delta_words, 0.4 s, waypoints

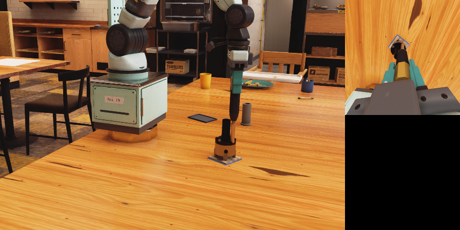R 204 250 1224, 0 100 0, 1 0 -100, 30. Camera 498, 0 27 96, 100 -1 0

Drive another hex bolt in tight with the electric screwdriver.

R left 2 up 13 near 1 tipaway 0 close 30
